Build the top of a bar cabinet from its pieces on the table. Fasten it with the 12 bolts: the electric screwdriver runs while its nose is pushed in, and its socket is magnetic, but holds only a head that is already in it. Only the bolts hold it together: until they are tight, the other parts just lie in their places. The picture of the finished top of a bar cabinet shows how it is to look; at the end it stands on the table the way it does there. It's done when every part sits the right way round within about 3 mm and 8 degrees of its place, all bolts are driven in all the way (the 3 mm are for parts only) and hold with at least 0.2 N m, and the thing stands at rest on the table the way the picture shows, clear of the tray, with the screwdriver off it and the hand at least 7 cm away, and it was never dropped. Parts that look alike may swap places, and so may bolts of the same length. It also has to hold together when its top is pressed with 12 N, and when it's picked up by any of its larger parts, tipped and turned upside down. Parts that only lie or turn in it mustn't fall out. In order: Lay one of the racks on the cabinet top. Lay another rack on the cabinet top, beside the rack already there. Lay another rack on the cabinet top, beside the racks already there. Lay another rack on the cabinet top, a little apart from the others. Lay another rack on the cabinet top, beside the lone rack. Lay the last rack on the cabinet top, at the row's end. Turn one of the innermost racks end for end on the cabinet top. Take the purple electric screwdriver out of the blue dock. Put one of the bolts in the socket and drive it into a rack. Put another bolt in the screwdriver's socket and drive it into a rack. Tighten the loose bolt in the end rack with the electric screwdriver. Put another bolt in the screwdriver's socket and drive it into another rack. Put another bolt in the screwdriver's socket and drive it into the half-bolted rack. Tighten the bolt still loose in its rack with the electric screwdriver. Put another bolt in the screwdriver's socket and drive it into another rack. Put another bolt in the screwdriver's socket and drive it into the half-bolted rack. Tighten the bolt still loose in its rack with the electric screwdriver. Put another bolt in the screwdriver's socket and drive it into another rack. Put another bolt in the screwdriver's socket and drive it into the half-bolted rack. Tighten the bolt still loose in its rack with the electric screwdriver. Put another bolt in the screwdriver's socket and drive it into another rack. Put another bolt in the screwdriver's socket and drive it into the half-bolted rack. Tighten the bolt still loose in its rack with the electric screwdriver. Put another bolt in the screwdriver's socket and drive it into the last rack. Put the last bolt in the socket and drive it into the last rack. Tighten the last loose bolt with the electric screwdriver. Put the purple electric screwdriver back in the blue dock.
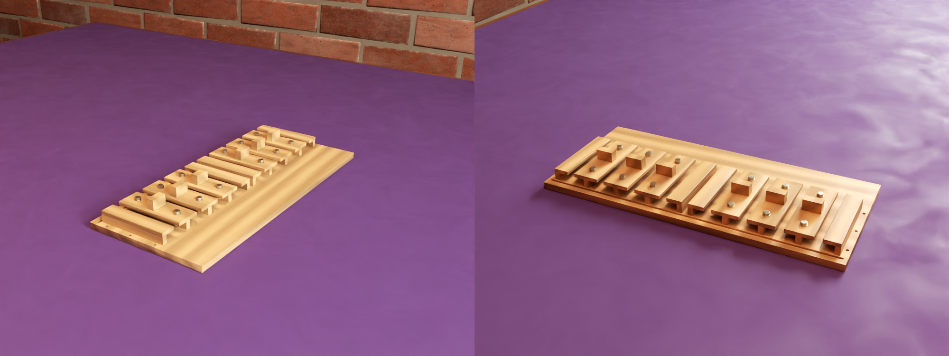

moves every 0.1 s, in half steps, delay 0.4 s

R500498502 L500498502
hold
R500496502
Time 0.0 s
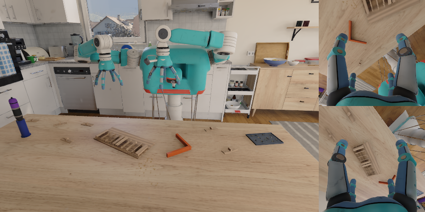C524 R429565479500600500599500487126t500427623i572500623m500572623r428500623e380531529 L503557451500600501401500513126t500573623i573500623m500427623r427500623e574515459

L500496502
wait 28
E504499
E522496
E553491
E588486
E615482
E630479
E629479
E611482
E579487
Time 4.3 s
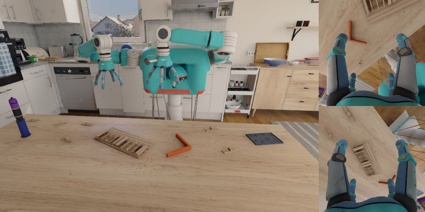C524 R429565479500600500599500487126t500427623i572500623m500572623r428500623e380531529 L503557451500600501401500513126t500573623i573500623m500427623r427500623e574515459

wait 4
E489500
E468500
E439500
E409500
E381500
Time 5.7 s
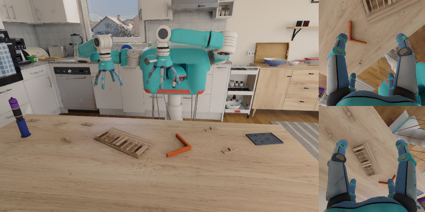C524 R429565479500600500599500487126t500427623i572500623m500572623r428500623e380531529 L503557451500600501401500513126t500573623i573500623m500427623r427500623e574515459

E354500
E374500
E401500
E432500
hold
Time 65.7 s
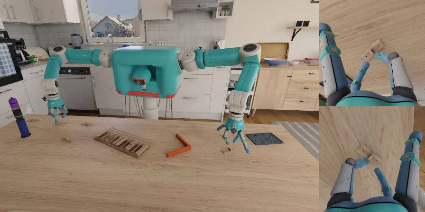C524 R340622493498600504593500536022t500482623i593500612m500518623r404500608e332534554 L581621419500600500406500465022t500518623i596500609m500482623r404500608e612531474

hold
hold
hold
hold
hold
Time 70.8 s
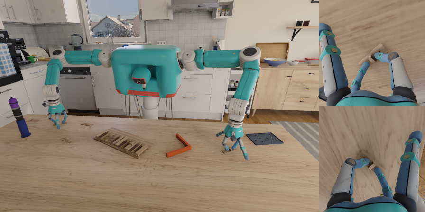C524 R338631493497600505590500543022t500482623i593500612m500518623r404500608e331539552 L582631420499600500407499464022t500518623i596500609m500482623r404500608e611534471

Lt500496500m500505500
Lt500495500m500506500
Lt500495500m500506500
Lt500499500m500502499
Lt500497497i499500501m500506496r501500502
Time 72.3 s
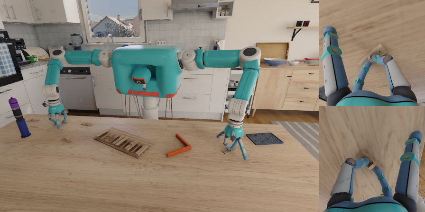C524 R338631493497600505590500543022t500482623i593500612m500518623r404500608e331539552 L582631420499600500407499464004t500509623i589500614m500492624r409500613e611534471

Rt500505500m500494500 L487460500500508500500
Rt500505500m500495500 L473460502500518500500
Rt500502500m500497500 L449464502500532500500
Rt500503498i503500497m500495497r501500501 L429470503502544499500
Ri501500499m500494496r503500503 L413476503502556499500
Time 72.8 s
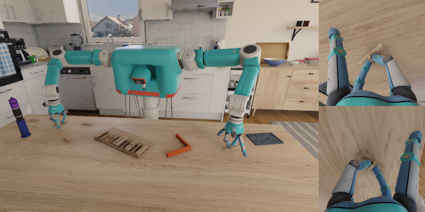C524 R338631493497600505590500543008t500489623i593500612m500510623r404500608e331539552 L581625419499600499407499465004t500509623i587500616m500492624r413500616e612532472

Rt500506497i499500500m500492496r504500503 L405478504500562500500
Rm500493497r504500503 L403478502500564500500
Rt500505498r503500502 L403478502500564500500
Ri502500499r505500503 L401480503500564500500e456516446
Rr505500504 L401484503501562502500
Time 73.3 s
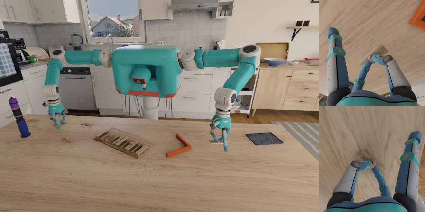C524 R338631493497600505590500543005t500490623i592500612m500508623r405500610e331539552 L564618420500600500400499503004t500509623i587500616m500492624r414500616e609532469

Rr504500503 L401486503501562502500
Ri501500499 L404490506500562500500
L402490507498564501500
Ri499500501 L400494508500564500500t500495498
Ri498500501 L401496505500564500500e422516450
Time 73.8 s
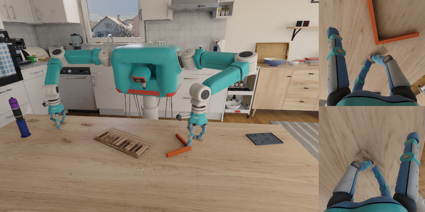C524 R338631493497600505590500543004t500491623i590500614m500508624r412500615e331538551 L537613420499600501419499558004t500509623i587500616m500492624r414500616e599537455

L401500503500564500500
Ri499500500 L401502503501562502500
Ri498500501 L401504503499562503500
L403508504498564501500
L401506503500564500500
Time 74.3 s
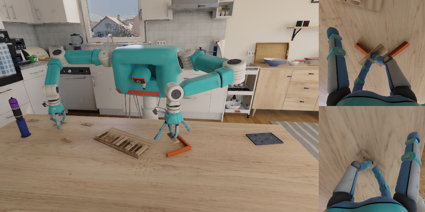C524 R338631493497600505590500543004t500491623i589500614m500508624r413500616e331539551 L510613422500600501466499594004t500509624i588500616m500492624r414500616e581543441

L401506505500562500500
L406508505500560500500
L425514505498548501500
L450522504499532503500
L475524503501518502500
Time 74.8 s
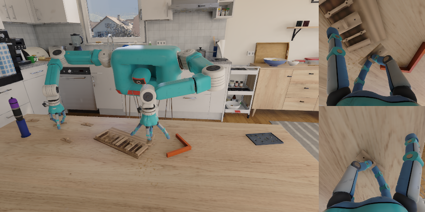C524 R338631493497600505590500543004t500491623i587500615m500508624r413500616e331539552 L483615422500600501524499597004t500509624i588500616m500492624r414500616e556548433

L494522502
Rm500492496 L501512502
hold
hold
hold
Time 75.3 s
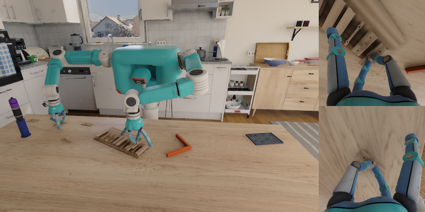C524 R338631493497600505590500543004t500491623i587500615m500508624r413500616e331539552 L469621423500600501554499584004t500509624i588500615m500492624r414500616e539552433

hold
hold
hold
hold
hold
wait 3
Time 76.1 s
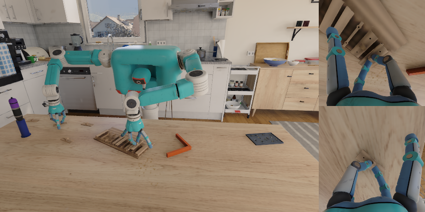C524 R338631493497600505590500543004t500491623i587500615m500508624r413500616e331539552 L469622423500600501554499584004t500509624i588500615m500492624r414500616e539553433

Rt500504498
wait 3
L501498502
L501500502
L501504502
L501510502500498500500
L501512502
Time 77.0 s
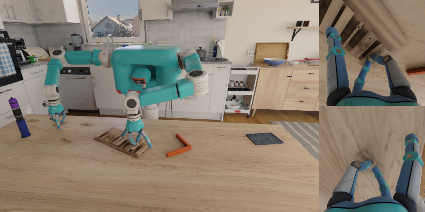C524 R338631493497600505590500543004t500491623i587500615m500508624r413500616e331539552 L469622423500600501554499584004t500509624i588500615m500492624r414500616e539553433

L501510502
L501506502
L501504502
L501502502
L501502502
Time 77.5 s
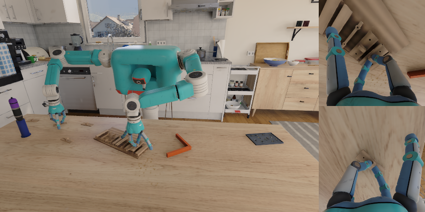C524 R338631493497600505590500543004t500491623i587500615m500508624r413500616e331539552 L469625423500600501553499585004t500509624i589500615m500492624r414500616e539554433

hold
hold
hold
hold
hold
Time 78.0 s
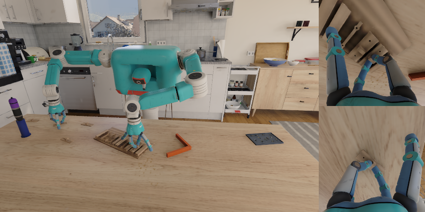C524 R338631493497600505590500543004t500491623i587500615m500508624r413500616e331539552 L469627423500600501553499585004t500509624i589500615m500492624r414500616e539555433

hold
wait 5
Lt500496498m500507497
Lt500498499i501500499m500503499
Lt500501500i501500500m500499500
Lt500502500m500498500
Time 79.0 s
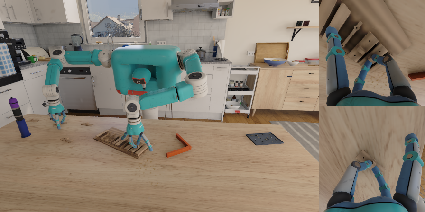C524 R338631493497600505590500543004t500491623i587500615m500508624r413500616e331539552 L469627423500600501553499585004t500509624i589500615m500492624r414500616e539556433

Lt500503500m500497500
Lt500504500i501500500m500496500
Lt500505499i503500498m500493499r496500497
Lt500503499i505500496m500495499r494500496
Lr492500494
Lr493500495
Li503500497r496500497
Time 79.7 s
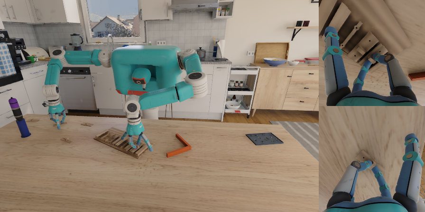C524 R338631493497600505590500543004t500491623i587500615m500508624r413500616e331539552 L469627423500600501553499585011t500513624i590500614m500489624r414500616e539556433

Li503500497r497500498
Li503500497
Li502500498
Li502500498
hold
hold
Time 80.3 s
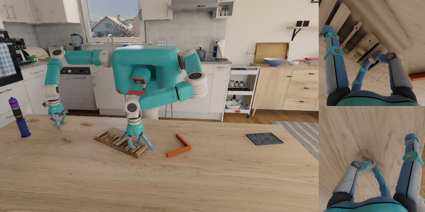C524 R338631493497600505590500543004t500491623i587500615m500508624r413500616e331539552 L469627423500600501553499585018t500515623i592500612m500484623r404500609e539556433

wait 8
R501492502 L500494500
R500486500 L500488500
R500476500 L501480502
R501464502 L501470502
R510458498500498500500 L503464501500496500500
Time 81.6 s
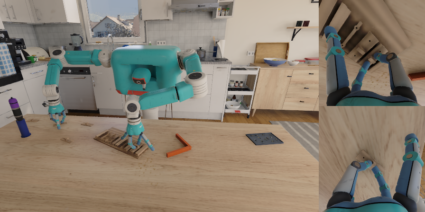C524 R338631493497600505590500543004t500491623i587500615m500508624r413500616e331539552 L469627423500600501553499585018t500515623i590500614m500484623r404500609e539556433

R524458489499496498500 L507462502500494500500
R543464478500494500500 L515466501499486498500
R565470467500492500500 L523470500499474498500
R581476459500490500500 L532474501500464500500
R592478455502488499500 L544478498500452500500
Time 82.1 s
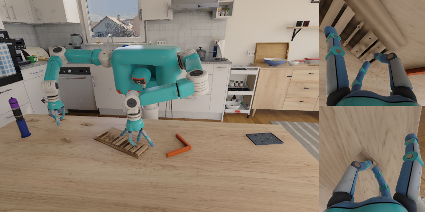C524 R340623492497600505590500544004t500491623i587500615m500508624r413500616e332535553 L469621423500600501552499586018t500515623i590500614m500484623r404500609e539553433

R594480454502488499500e506526430 L551482498500444500500
R593482452500488500500 L555482499500440500500
R591482453500486500500 L557482498500440500500
R594482454499486498500 L557482498500440500500
R596484453499488498500 L555484499499440498500
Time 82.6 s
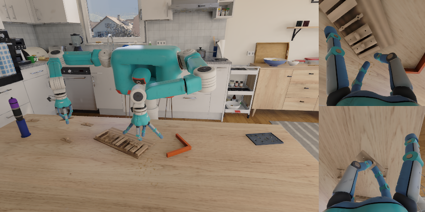C524 R359617482497600505586500552004t500491623i587500615m500508624r413500616e332539544 L478614423500600501522499598018t500515623i590500614m500484623r404500609e547549432

R596488453500488500500 L558484500499438498500e552482513
R595492452500488500500 L559484499500438500500
R594494454500488500500 L557484498500438500500
R594496454500488500500 L555486499500438500500
R593496452499486498500 L556484500500438500500
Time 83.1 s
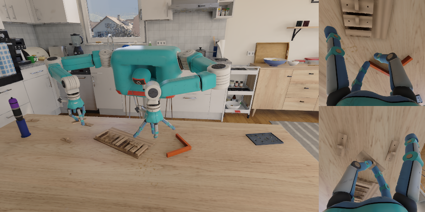C524 R385613469497600505579499562004t500491623i587500615m500508624r413500616e337547522 L493611422500600501467500594018t500515623i590500614m500484623r404500609e562547434

R594498454499486498500 L558484500500440500500
R594498454498488501500 L558484500499438498500
R594500454498488501500 L553484499499440498500
R594502454500488500500 L551484498500444500500
R594504454500488500500e588502444 L540488500500456500500
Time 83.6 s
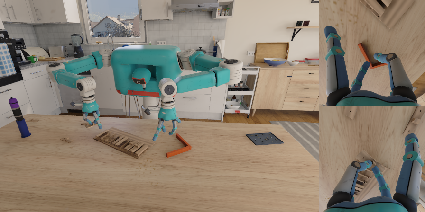C524 R410613456497600505571499571004t500491623i587500615m500508624r413500616e352553499 L508607421500600501420499560018t500515623i590500614m500484623r404500609e576543439

R594506454499488498500 L528490500500470500500e520486514
R593508452499486498500 L515492501500484500500
R591506453497486499500
R577514465498490501500 L503498503500498500500
R555522475498494501500 L500496500
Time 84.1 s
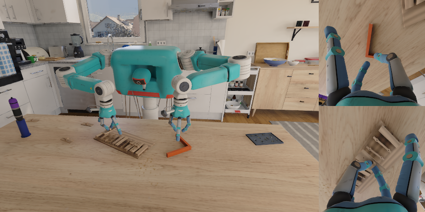C524 R435615443496600505562499578004t500491623i587500615m500508624r413500616e374555482 L521605421500600500401500516018t500515623i590500614m500484623r404500609e588540445

R529524487499496498500
R511520496499498498500
R500512500
hold
hold
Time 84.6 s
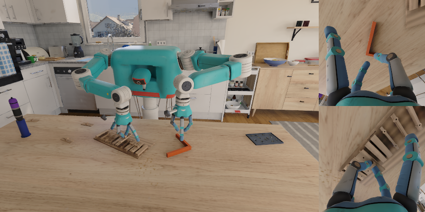C524 R455619433496600504555499584004t500491623i587500615m500508624r413500616e398557474 L522604421500600500401500511018t500515623i590500614m500484623r404500609e589538446

hold
R501498502
hold
hold
hold
hold
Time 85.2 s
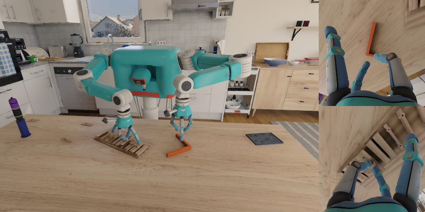C524 R455622433496600504554499584004t500491623i587500615m500508624r413500616e400559474 L522604421500600500401500511018t500515623i590500614m500484623r404500609e589538446

hold
hold
hold
hold
hold
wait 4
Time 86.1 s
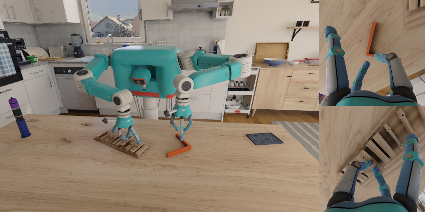C524 R455622433496600504554499584004t500491623i587500615m500508624r413500616e400559474 L522604421500600500401500511018t500515623i590500614m500484623r404500609e589538446

hold
R501500502
R501504502
R501508502
R498510501
R498510501
R501508502
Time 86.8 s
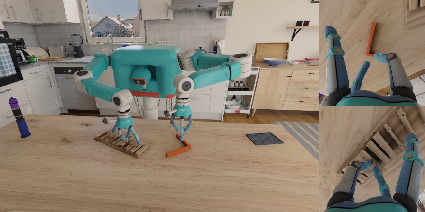C524 R455623433496600504554499584004t500491623i587500615m500508624r413500616e400559474 L522604421500600500401500511018t500515623i590500614m500484623r404500609e589538446

R501504502
R501502502
R498500501
hold
R501498502
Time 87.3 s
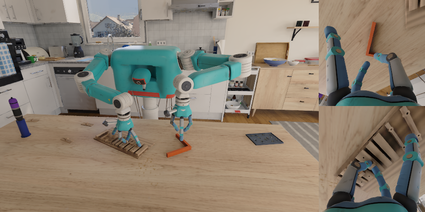C524 R455626433496600504554498584004t500491623i587500615m500508624r413500616e400561475 L522604421500600500401500511018t500515623i590500614m500484623r404500609e589538446

R501498502
hold
hold
hold
Rm500492496
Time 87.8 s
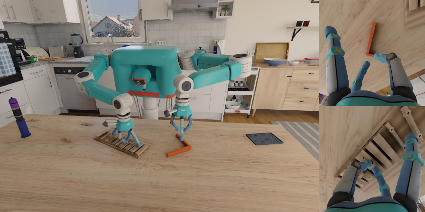C524 R455627433496600504554499584004t500491623i587500615m500508624r413500616e400561475 L522604421500600500401500511018t500515623i590500614m500484623r404500609e589538446

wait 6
Rt500504499m500493496
Rt500502499m500496498
Rt500500499m500501500
Rt500498499m500502500
Rt500497500m500503500
Rt500496500m500504500
Rt500495500i503500498m500507500r497500498
Rt500495500i506500496r494500496
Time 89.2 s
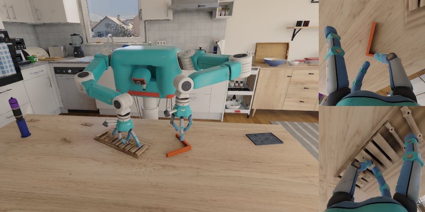C524 R455627433496600504554499584005t500490624i587500615m500509624r413500616e400561475 L522604421500600500401500511018t500515623i590500614m500484623r404500609e589538446

Rt500497500i507500495m500504500r493500494
Rt500499500i506500495m500501500r494500495
Ri504500496r497500497
Ri503500497r498500498
Rr498500498
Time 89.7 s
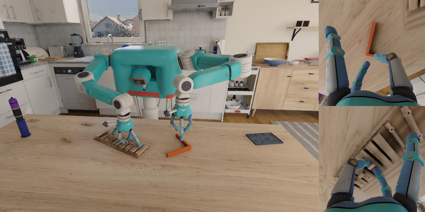C524 R455627433496600504554499584017t500484623i590500613m500515623r409500613e400561475 L522604421500600500401500511018t500515623i590500614m500484623r404500609e589538446

Rr498500498
Rr498500498
hold
hold
Rt500501500r496500497
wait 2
Rr497500497
Rr497500497
